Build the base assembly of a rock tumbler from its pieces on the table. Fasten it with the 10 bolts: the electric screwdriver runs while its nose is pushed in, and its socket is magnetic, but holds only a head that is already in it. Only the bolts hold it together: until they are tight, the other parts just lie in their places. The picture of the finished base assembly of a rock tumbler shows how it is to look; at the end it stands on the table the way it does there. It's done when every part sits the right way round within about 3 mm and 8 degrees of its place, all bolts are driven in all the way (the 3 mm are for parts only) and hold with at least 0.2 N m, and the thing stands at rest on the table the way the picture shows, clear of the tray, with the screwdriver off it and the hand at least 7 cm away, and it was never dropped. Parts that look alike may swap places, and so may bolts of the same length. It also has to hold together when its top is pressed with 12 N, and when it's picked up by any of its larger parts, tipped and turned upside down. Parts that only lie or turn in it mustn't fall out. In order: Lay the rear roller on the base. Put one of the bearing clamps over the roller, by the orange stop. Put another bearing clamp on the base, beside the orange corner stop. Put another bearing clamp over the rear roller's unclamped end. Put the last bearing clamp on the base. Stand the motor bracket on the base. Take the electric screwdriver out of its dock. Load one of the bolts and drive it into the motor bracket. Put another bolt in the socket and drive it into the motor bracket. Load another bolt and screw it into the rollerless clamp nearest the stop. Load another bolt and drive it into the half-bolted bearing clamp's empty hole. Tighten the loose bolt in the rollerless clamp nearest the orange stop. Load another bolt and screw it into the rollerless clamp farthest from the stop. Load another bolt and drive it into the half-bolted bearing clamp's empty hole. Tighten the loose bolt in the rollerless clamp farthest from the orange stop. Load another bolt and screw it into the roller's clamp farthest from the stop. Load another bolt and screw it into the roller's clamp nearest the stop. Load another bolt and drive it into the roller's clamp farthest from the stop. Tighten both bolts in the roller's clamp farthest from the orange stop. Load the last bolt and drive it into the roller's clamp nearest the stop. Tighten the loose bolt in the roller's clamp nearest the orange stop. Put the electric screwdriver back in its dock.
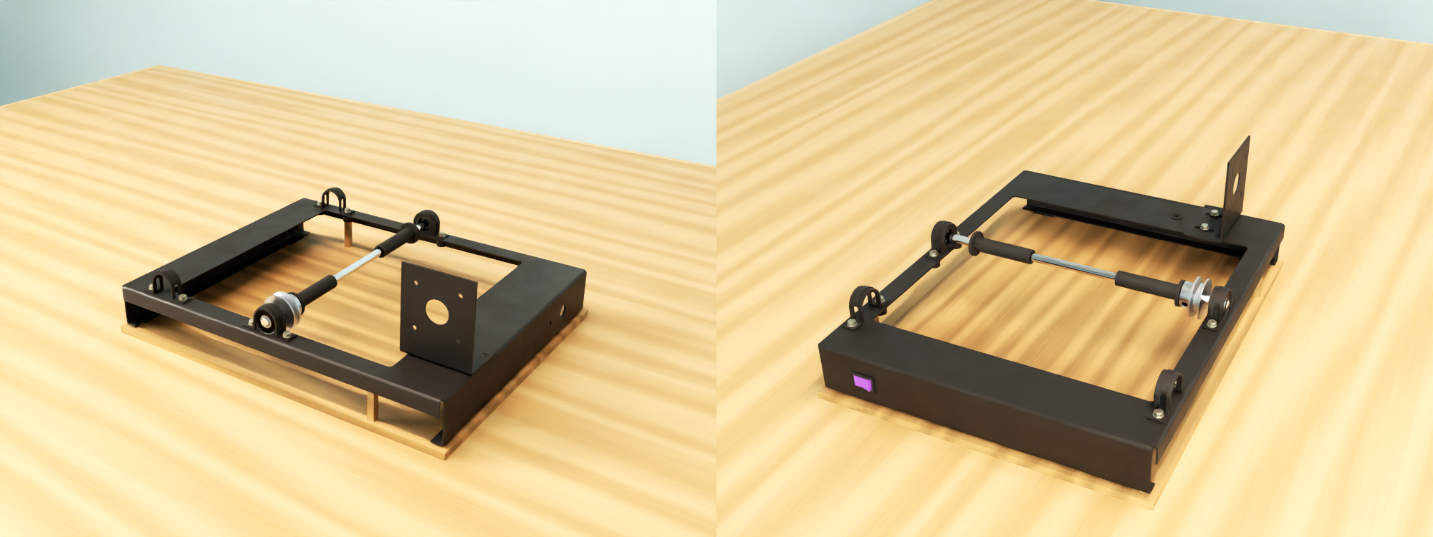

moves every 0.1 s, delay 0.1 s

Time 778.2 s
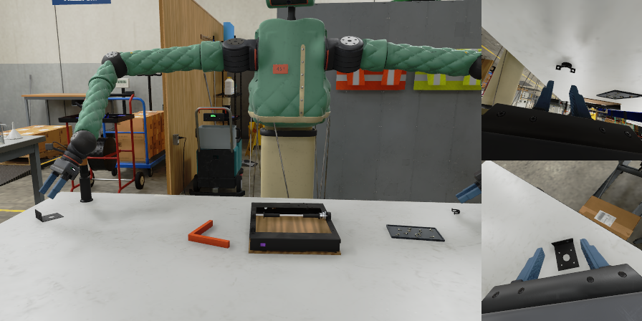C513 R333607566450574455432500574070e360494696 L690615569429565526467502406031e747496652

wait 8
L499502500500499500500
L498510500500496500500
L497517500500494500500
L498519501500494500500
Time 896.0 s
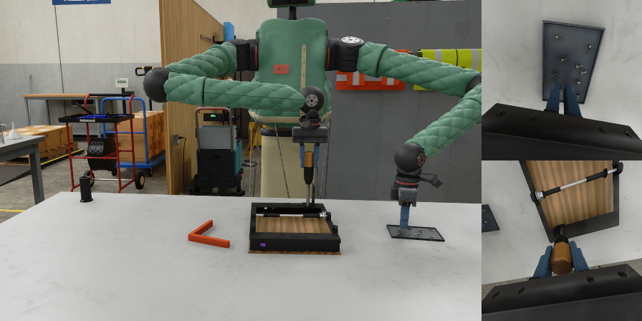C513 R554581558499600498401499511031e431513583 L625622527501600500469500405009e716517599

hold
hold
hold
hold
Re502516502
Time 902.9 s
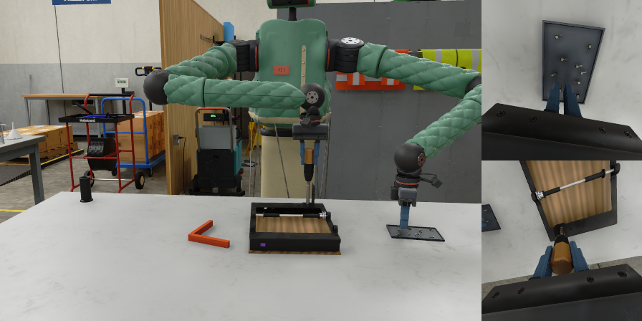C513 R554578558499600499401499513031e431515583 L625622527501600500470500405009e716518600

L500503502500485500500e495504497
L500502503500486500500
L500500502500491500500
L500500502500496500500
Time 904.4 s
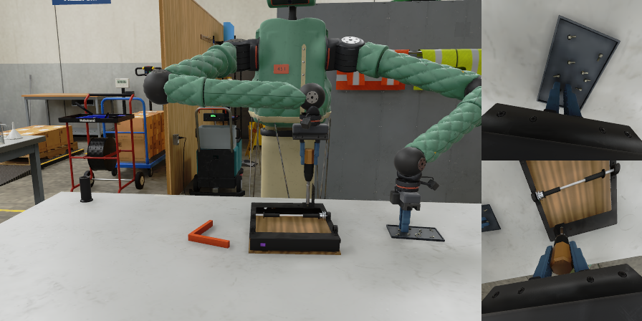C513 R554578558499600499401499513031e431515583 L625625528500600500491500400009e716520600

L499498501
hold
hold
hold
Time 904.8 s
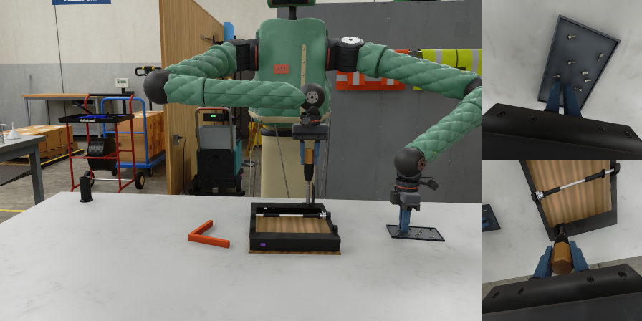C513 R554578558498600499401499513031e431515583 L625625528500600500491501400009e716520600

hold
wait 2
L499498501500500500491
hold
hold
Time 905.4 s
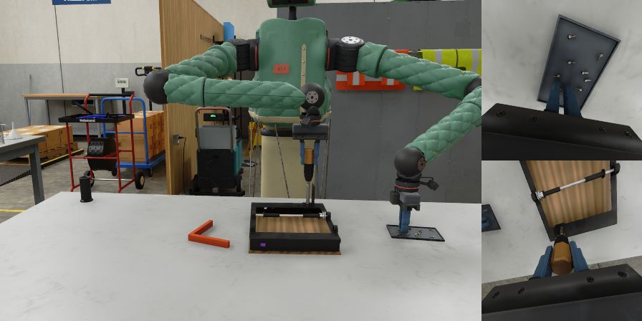C513 R554578558499600499401499513031e431515583 L625625528500600501491501400002e716520600

L500499501
hold
hold
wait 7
R499493501 L499493502
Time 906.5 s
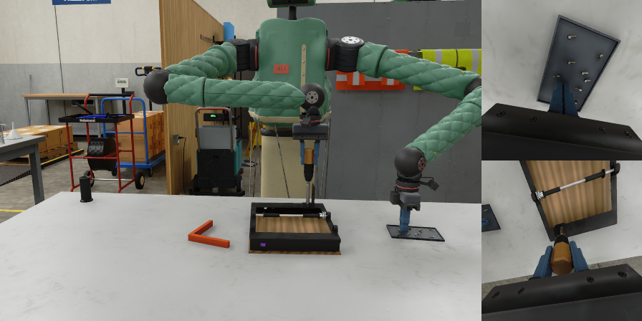C513 R554578558499600499401499513031e431515583 L625625528500600501491501400002e716520600

R499483501 L498483502500500500500
R498473501500503500500 L494474501502501506500
R497466501500508500500 L488469501506504516500
R501463498500514500500 L482468501509506525500
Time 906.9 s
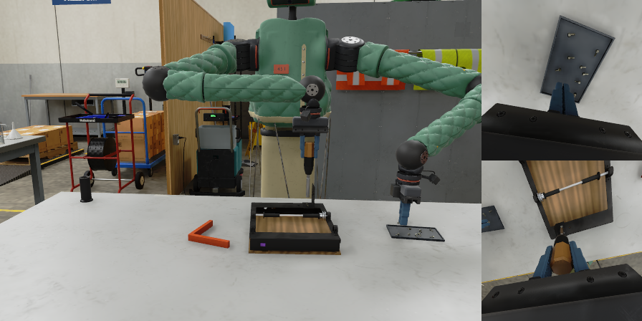C513 R554569558499600499402499518031e430510583 L623617528490599505488504401002e719517602

R509461493500519500500 L477466500510506531500
R520467484500521500500 L473467500510506534500e501509505
R530482474500521500500 L470472499509506536500
R537493466500522500500 L465477498508506537500
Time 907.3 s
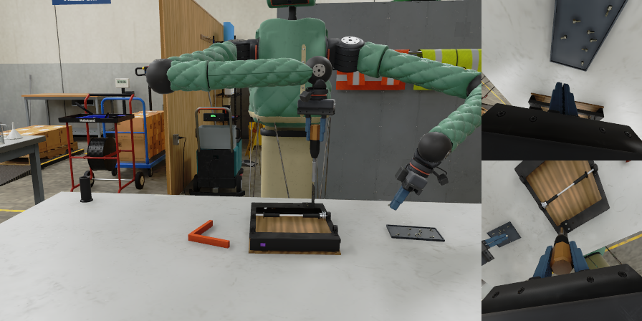C513 R562557551498600500411498546031e438506577 L612605528448583522475510404002e721520606

R539497464499522500500 L462484498508505537500
R538497467499520499500 L463490497507504536500
R535497470499519499500 L464494498506503535500e472548493
R530499474499517499500 L470497499504502529500
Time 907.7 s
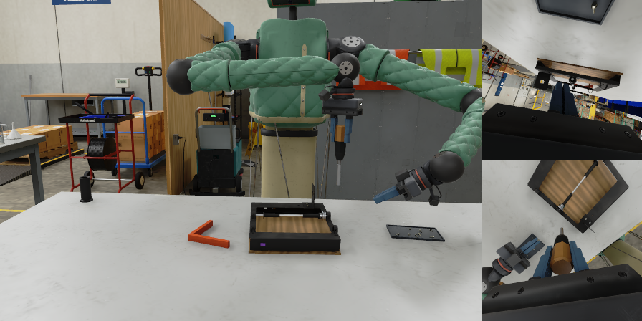C513 R578557535498600501429498571031e456506571 L596601527417543535464506407002e714536606

R523501479499513500500 L478498499503501521500
R517503484499510500500 L487499501502501513500
R513503489499508500500 L494499502
R508501494499505500500
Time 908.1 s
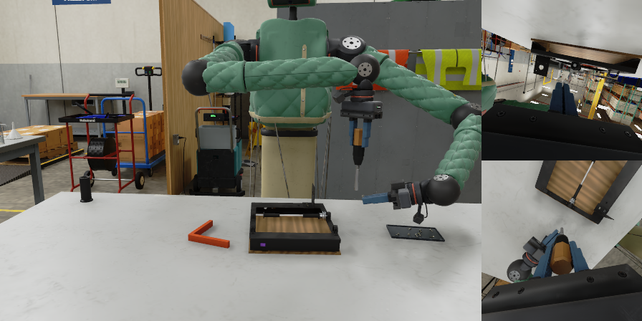C513 R587559527498600501442498581031e466507568 L590601527410524537462501408002e709545606

R503499498
hold
R499498501
hold
hold
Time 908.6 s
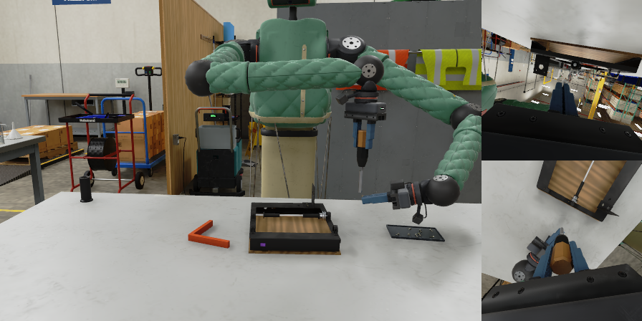C513 R588559526498600500443499582031e467507568 L590601527410524537462501408002e708545606

hold
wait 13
R500498502
R503500504
R506503505
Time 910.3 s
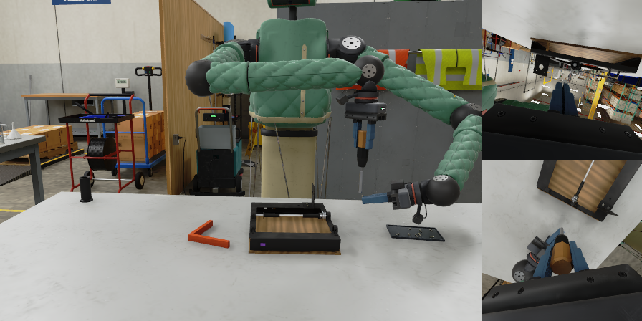C513 R589560526498600500443499582031e468507568 L590601527410524537462501408002e708545606

R505504504
R502502503
R500500502500500499500 L499498501
hold
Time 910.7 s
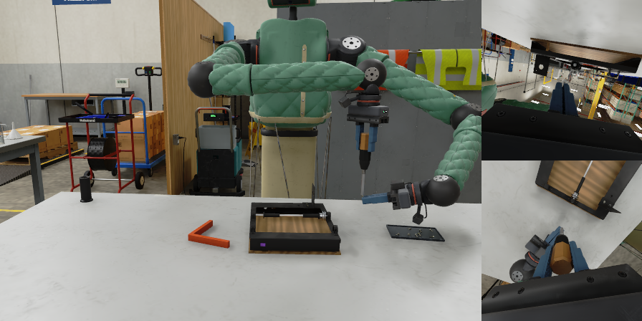C513 R590561527498600500443499582031e469508568 L590601527410524537462501408002e708545606

hold
L499498501
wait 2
R500499502
hold
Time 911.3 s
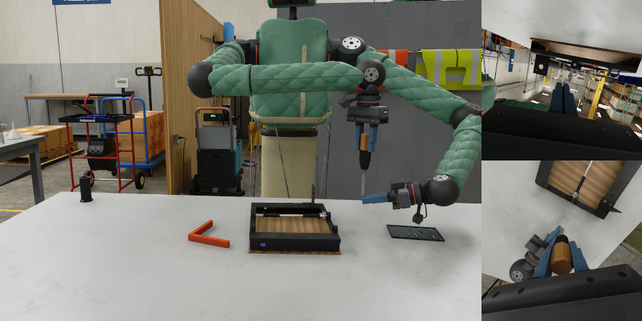C513 R590562527499600500443499582031e469509568 L590601527410524537462501408002e708545606

R501500501
hold
R500500503
R498499504
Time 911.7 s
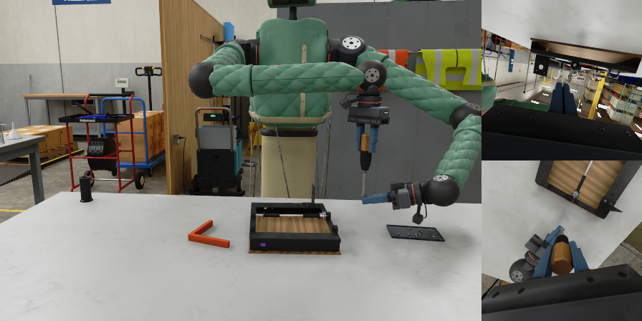C513 R591562527498600500443499582031e470509568 L590601527411524537462502408002e708545606

R496499503
hold
R497499500
R498499499
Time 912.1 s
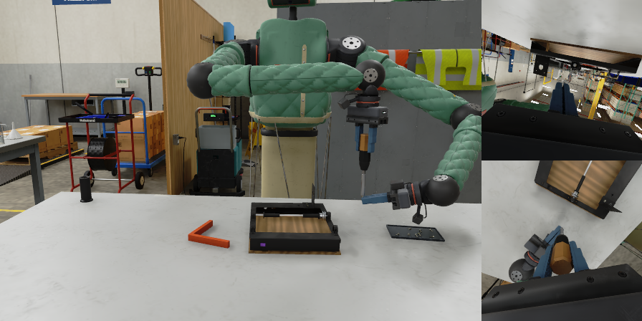C513 R590562528499600500443499582031e468509568 L590601527411524537462502408002e708545606

R500499499
R501499500
R502499501
R501499502
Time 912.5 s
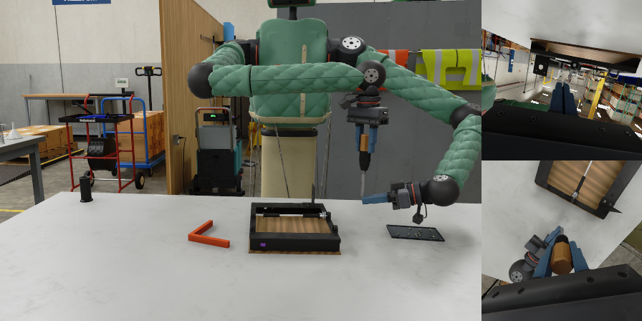C513 R590562527498600501443498582031e470509568 L590601527410524537462501408002e708545606

R500498503
R498498504
R498499503
R498499502
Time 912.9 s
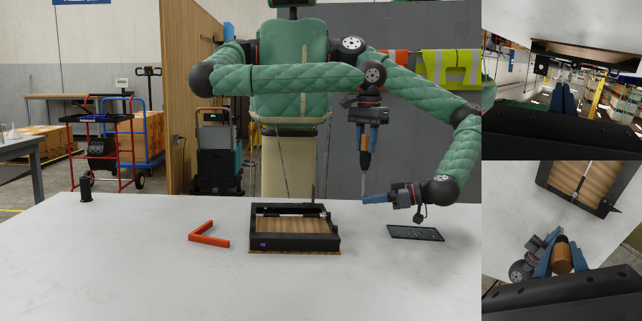C513 R590562528498600499443499582031e469509568 L590601527411524538462501408002e708545606

R498499500
R499499500
R500499500
hold
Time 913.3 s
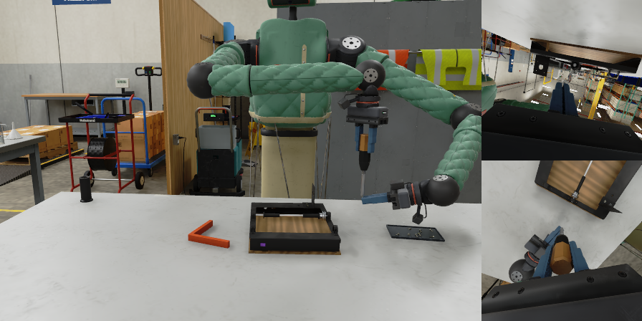C513 R590562527499600500443499582031e469509568 L590601527411524537462502408002e708545606

R500499501
R500499502
hold
R499498502
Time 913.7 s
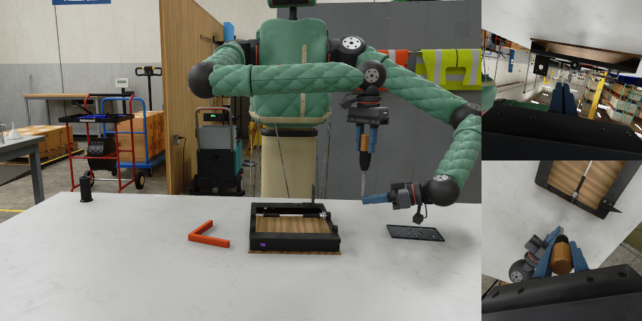C513 R590562527498600500443499582031e469509568 L590601527411524537462501408002e708545606

hold
hold
hold
hold
Re505483496
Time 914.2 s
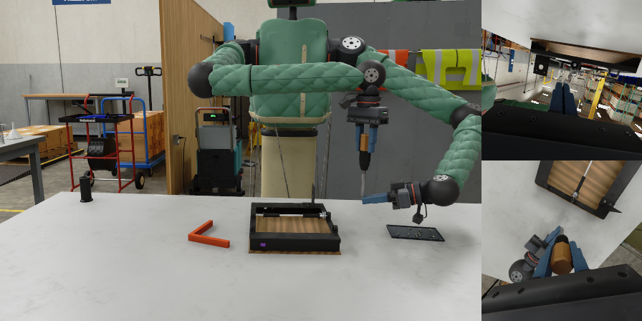C513 R590562527498600500443499582031e469509568 L590601527411524538462501408002e708545606

hold
R499498501500494500500
R499499501500486500500
R498498501500476500500
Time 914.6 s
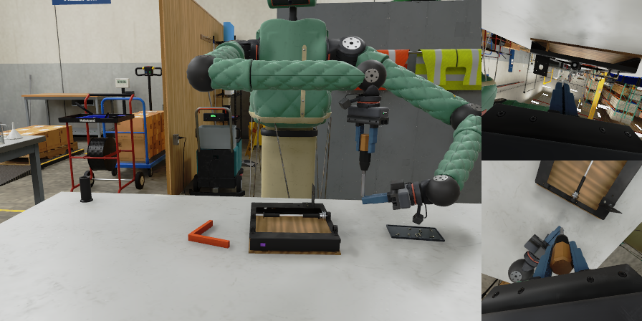C513 R590562528498600500438499579031e469503567 L590601527411524537462501408002e708545606

R498498501500468500500
R499498501500463500500
R499498501500462500500
R500498502500462500500
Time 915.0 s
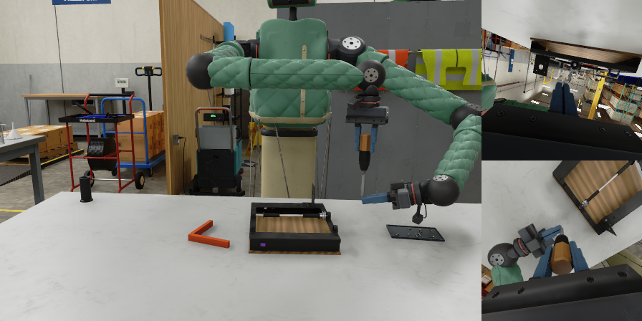C513 R590562528498600499409499541031e468501567 L590601527411524537462501408002e708545606

R499499502500462500500
R499498502500462501500
R499498501500463501500
R499498501500462501500
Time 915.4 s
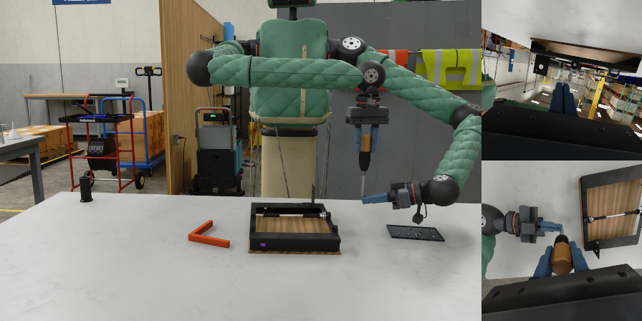C513 R589562528499600498401499487031e469499566 L590601527410524537462501408001e708545606

R499499501500461500500
R499499501500463500500
R499499502500475500500
hold
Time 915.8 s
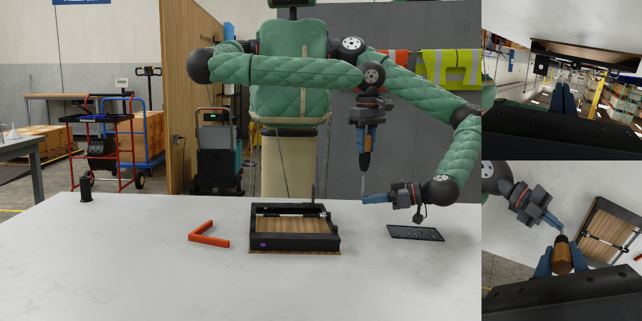C513 R589563528500600498421499438031e469497566 L590601527410524537462502408001e708545606

hold
R499498501
hold
L499498501500500501519
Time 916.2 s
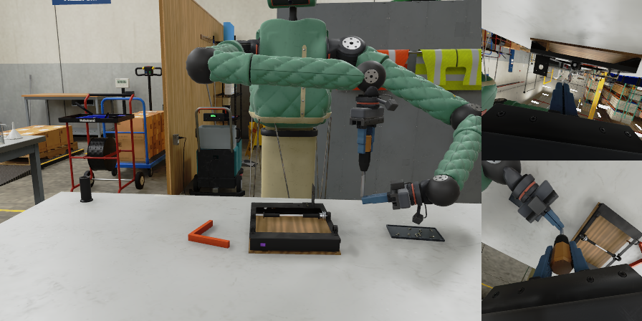C513 R589563528500600498424499435031e469497566 L590601527411524537462501408001e708545606

hold
hold
hold
hold
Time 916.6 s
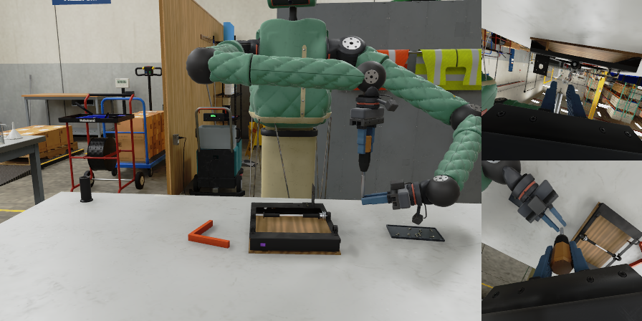C513 R589563528500600498424499435031e469497566 L590601527410523538462501408020e708545606

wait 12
R499495502 L502498500
R498486502 L512496497499500499500
R494480506500502500500 L519494495495501500500
R485482516500508500500 L519493495484504501500e500495498
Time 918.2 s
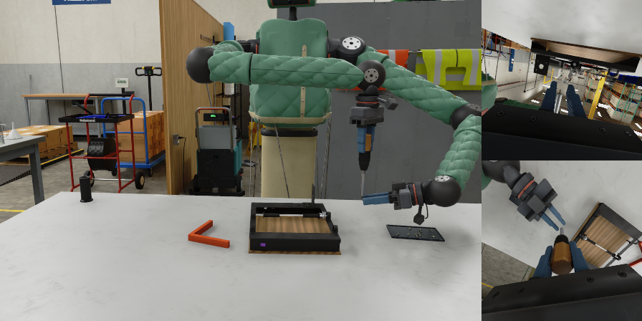C513 R588560528500600498424499436031e467495566 L593600526410524537462500408020e710544607

R475488527500514500500 L514494497473508502500
R467493532500517500500 L511495499467510502500
R464496536500518500500 L509498501465512502497
R464498537500518500500 L509498501465513502507e501499500
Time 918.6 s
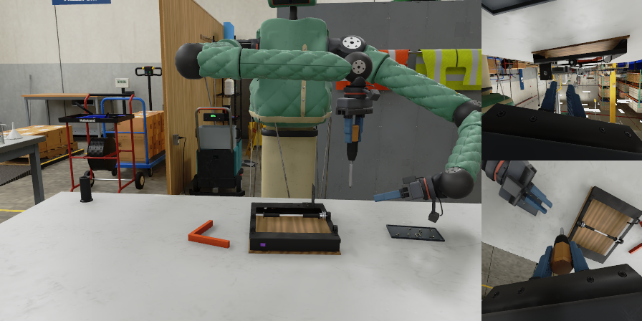C513 R578556540500600498412499453031e453494570 L599599524414536536452463420020e713542609

R465499537501518500500 L510500501466514502505
R464499537501518500500e467503513 L511500501467516501500
R464500537501518501500 L511501502466517501500
R468503531500517501500 L510500501468518501500
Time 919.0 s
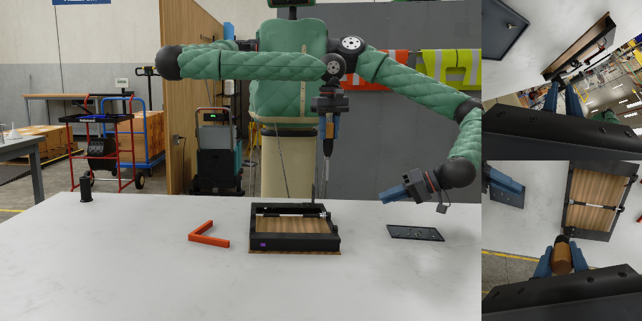C513 R564556555499600498403499477031e438495576 L603599523420550533440430460015e715540611

R474508525500516500500 L510500501468520501497e499498498
R484515516500514500500 L509501501469521500500
R492521509501512500500 L510502501470521500500
R497524504501510500500 L510503501471523500500
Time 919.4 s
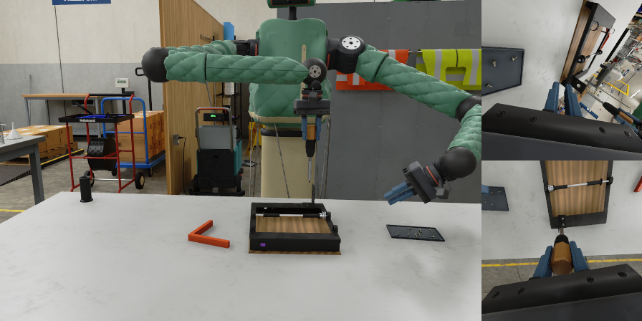C513 R555562564498600498400498499031e430499581 L608599523428563529438423514012e717538612

R499523501500509500500 L509503500471524500500
R499518501500507500500 L507504500472525499500e497499495
R499511501500505500500 L507506501473526499503
R499504502 L506506501473527498500
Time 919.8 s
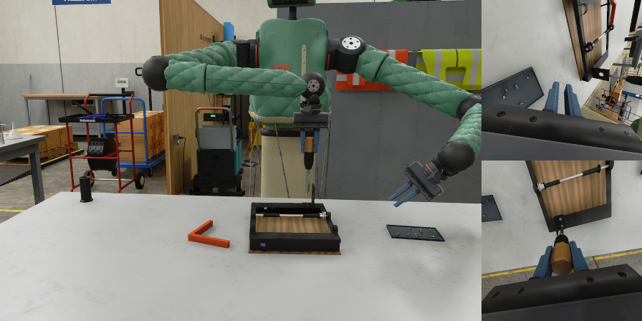C513 R555571564498600500401498512031e430505581 L611601523437574525454439564012e718537613

L505508501475528498500
L505508501476529498497
L505509501477529497500
L505509501478530497500e495500493
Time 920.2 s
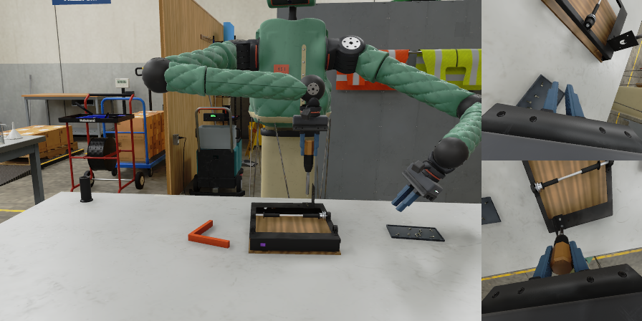C513 R555572564498600499401498513031e431505581 L614605523448583520487469594012e718537613

R499498501 L505509500479531496500
L505509500480532496500
L505509501481533496500
L505509501483533495500
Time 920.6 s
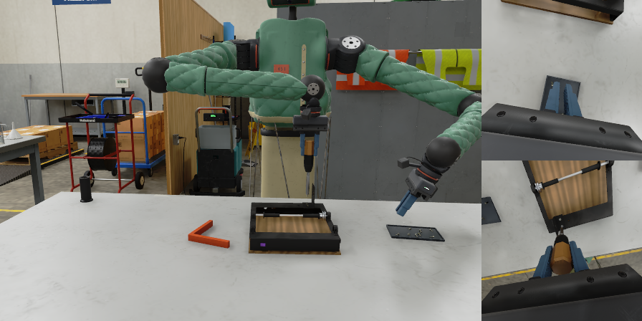C513 R555572564498600499401498513031e431505581 L616609523460590515531498595010e718536612

L505509501484533494500
L505509501485534494500
L505508501487532494500e494499491
L504506501490526495500
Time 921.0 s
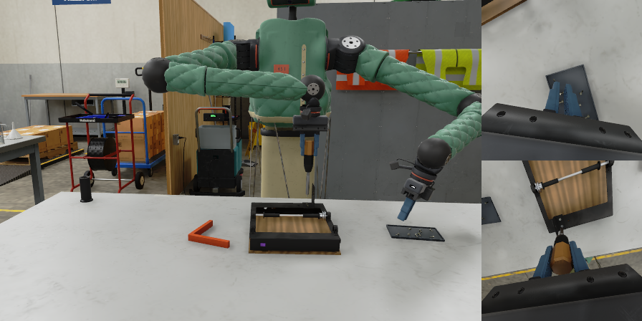C513 R555572564498600499401498513031e431505581 L619614524474596510573513567010e717536610

L504504500493521496500
L503503501494518496500
L502503501495517496500
L502503501495517496500
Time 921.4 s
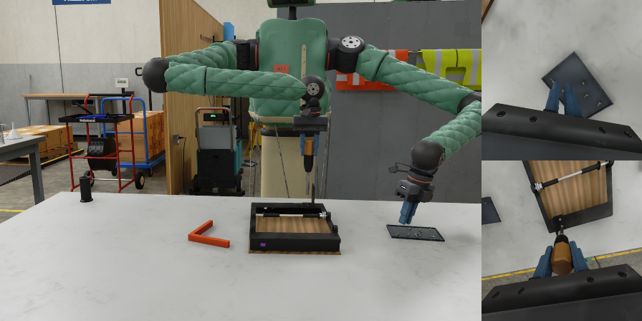C513 R555572564498600499401498513031e431505581 L621617524482598507591514539010e716535609

L502503500495517496500
L503503501496518496500
L503503501496518496500
L502502501496517496500
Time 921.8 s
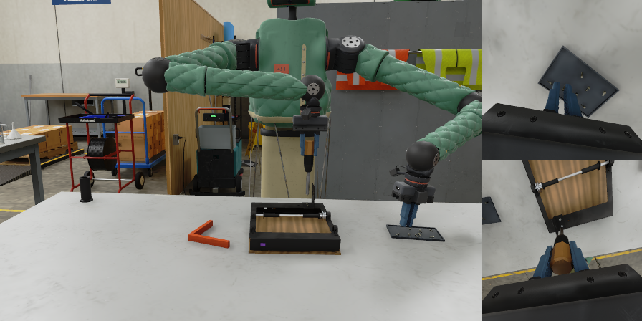C513 R555572564498600499401498513031e431505581 L623619524489599504599510514010e716534608

L501502500497516496500
L501502501498515496500
L502502501498515496500
L502501501498515496500
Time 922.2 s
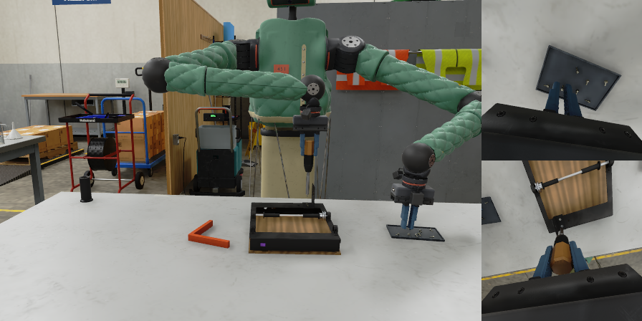C513 R555572564498600499401498513031e431505581 L624621524495600502599505490010e715534606

L501501500498513496500
L500500501
hold
hold
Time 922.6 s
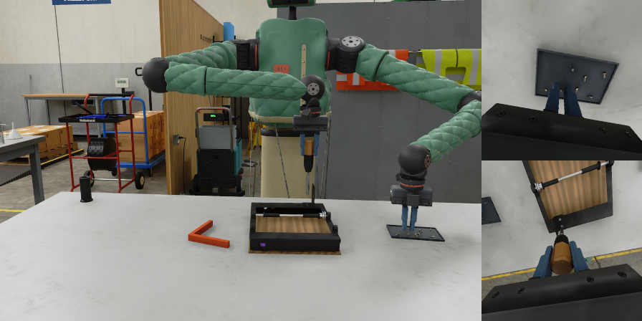C513 R555572564498600499401498513031e431505581 L625622524500600500597500476010e715534606

hold
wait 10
R499500501
R499506500
R498510500
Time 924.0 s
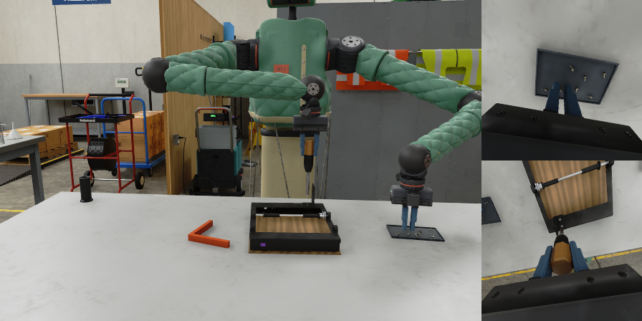C513 R555573564498600499401498513031e431506581 L625622524500600500597500476010e715534606

R498510500
R499507501
hold
hold
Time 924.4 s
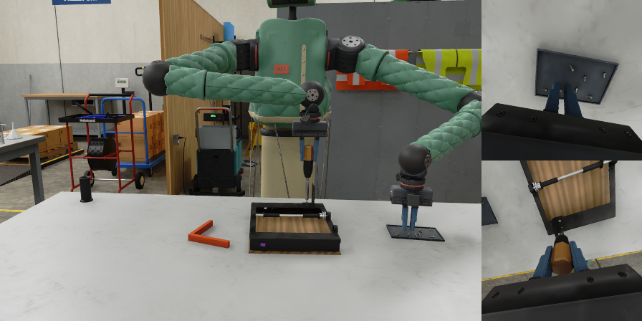C513 R555577564498600499401498513031e431508582 L625622524500600500597500476010e714534606

R499498501
hold
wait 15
R500499501
R500500502
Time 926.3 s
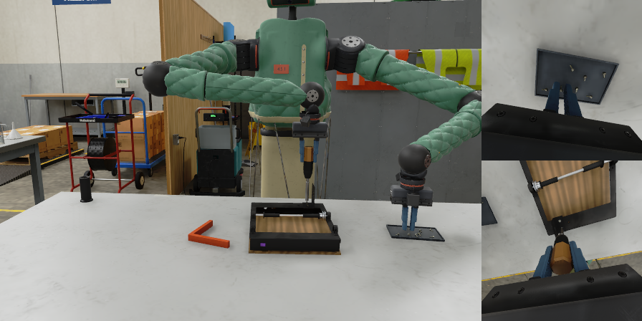C513 R555578564498600499401498513031e431508582 L625622524500600500597500476010e715534606

R500501502
R500500502
R499499502
R498499502
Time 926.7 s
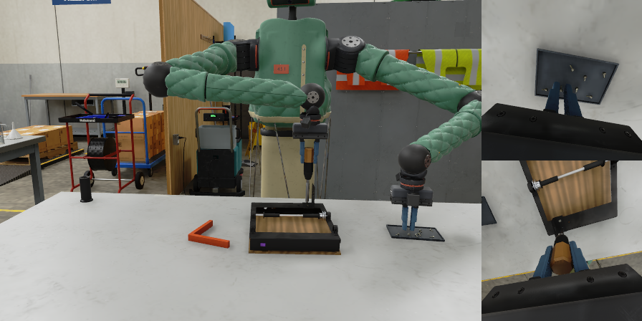C513 R555579564498600499401498513031e431509582 L625622524500600500597500476010e714534606

R497500502
R498500501
R499499499
R500499499
